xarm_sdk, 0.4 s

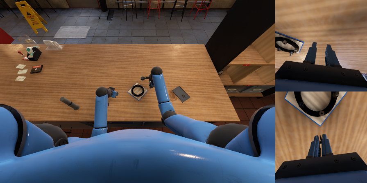R 551 -120 86, 9 4 -100, 98 17 9, 11. L 485 195 75, 43 -16 -89, 34 94 0, 28. Base. Head 0 62. Camera 95 0 846, 47 0 -88, 0 -100 0
right.set_servo_cartesian([550.8, -119.7, 86.2, 174.6, -1.5, 100.2])
right.set_gripper_position(96)
left.set_servo_cartesian([484.8, 194.8, 75.1, -179.8, 27.0, 159.9])
left.set_gripper_position(256)
base.move(0.0, 0.0, 0.0)
head.move(0.0, 62.1)

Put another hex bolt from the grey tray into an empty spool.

right.set_servo_cartesian([554.6, -70.6, 85.7, 178.0, 22.4, 109.4])
right.set_gripper_position(0)
left.set_servo_cartesian([484.6, 194.9, 75.2, -179.8, 27.0, 159.9])
base.move(0.0, -0.1, 0.0)
head.move(0.1, 62.2)
